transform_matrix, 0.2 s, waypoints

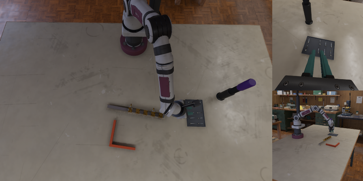R 436 293 58, -8 64 -76, 99 12 -1, 16. Camera 559 9 781, -30 1 -95, -1 100 1
matrix: -0.084 0.993 -0.084 0.436 0.757 0.119 0.643 0.293 0.648 -0.010 -0.762 0.058; gripper: 0.016

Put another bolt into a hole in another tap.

matrix: -0.080 0.994 -0.076 0.437 0.707 0.110 0.699 0.305 0.703 0.002 -0.712 0.035
